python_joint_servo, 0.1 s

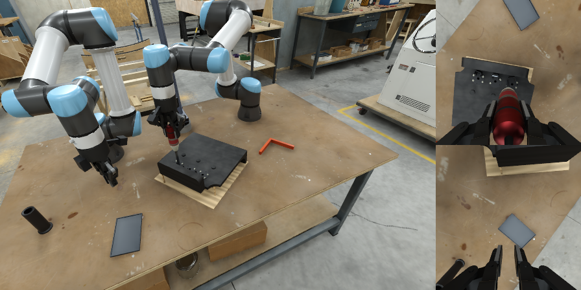R joints -10 -7 114 107 90 51, 500 -360 231, 0 0 -100, 87 49 0, 20. L joints 46 18 82 101 90 0, 393 -125 265, 1 -2 -100, -72 -69 1, 37. Camera 1076 -218 724, -72 29 -63, 41 91 -5
right.servo_j([-0.171, -0.122, 1.987, 1.864, 1.572, 0.883])
right.gripper.move(0.020)
left.servo_j([0.810, 0.312, 1.427, 1.769, 1.566, 0.002])
left.gripper.move(0.037)

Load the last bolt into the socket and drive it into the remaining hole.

left.servo_j([0.809, 0.313, 1.435, 1.777, 1.563, 0.001])
left.gripper.move(0.027)
